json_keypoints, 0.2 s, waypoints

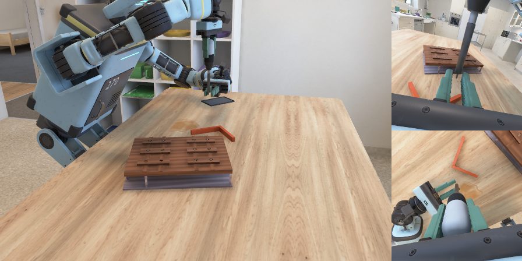R 494 32 1070, 0 0 -100, -34 -94 0, 36. L 494 41 909, -9 -99 -7, -100 9 0, 17. Base. Camera 779 -1251 1286, -24 89 -38, 97 25 -1
{"right": {"points": [494.5, 32.8, 1190.0, 503.5, 58.8, 1069.8, 484.6, 6.1, 1070.1]}, "left": {"points": [505.0, 160.5, 918.5, 476.0, 42.9, 909.5, 512.9, 39.7, 909.4]}, "base": [0.0, 0.0, 0.000]}

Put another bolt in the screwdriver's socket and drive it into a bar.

{"right": {"points": [494.4, 32.8, 1193.0, 497.5, 42.1, 1072.9, 490.5, 22.7, 1073.0]}, "left": {"points": [504.9, 161.5, 917.5, 475.9, 43.9, 908.6, 512.7, 40.7, 908.4]}, "base": [-0.1, -0.1, 0.000]}
